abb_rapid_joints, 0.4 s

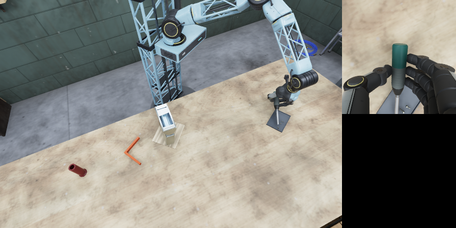R joints -23 65 -40 78 57 69 -63, 814 76 71, -16 27 -95, 87 49 0, 25, tips 0 -26 175, 30 23 178, 0 23 177, -30 23 178. Torso joints 528. Base. Camera 770 -830 970, -42 39 -82, 78 62 -10
MoveAbsJ [-22.8,65.3,-39.6,78.1,56.5,69.2,-62.8], vmax, fine, tool0;
g_MoveTo 25.4;
Set_thumb [0.0,-25.7,175.1];
Set_index [30.3,22.9,177.6];
Set_middle [0.0,23.0,177.5];
Set_ring [-30.3,22.9,177.9];
Set_torso [527.7];
Set_base [0.0,0.0,0.0];

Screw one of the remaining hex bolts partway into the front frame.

MoveAbsJ [-21.0,66.1,-38.9,76.5,55.5,70.3,-65.0], vmax, fine, tool0;
g_MoveTo 10.7;
Set_thumb [0.0,-2.7,166.1];
Set_index [30.3,10.0,173.6];
Set_middle [0.0,11.4,174.1];
Set_ring [-30.3,10.1,173.6];
